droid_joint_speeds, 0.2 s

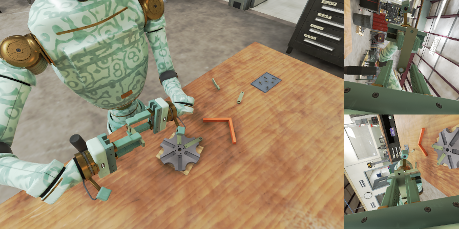R joints 56 49 -43 100 148 -71 46, 495 -119 282, 0 97 -26, 1 -26 -97, 17. L joints 28 -3 -24 97 119 -72 -139, 443 -105 278, -2 -97 26, 0 26 97, 38. Torso joints 294. Base. Camera 772 -174 712, -51 34 -79, 63 77 -7

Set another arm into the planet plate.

[0.00, 0.00, 0.00, 0.00, 0.00, 0.00, 0.00, 1.00, 0.01, 0.00, 0.00, -0.01, 0.00, 0.00, 0.00, 1.00, 0.000, 0.000, 0.000, 0.00]
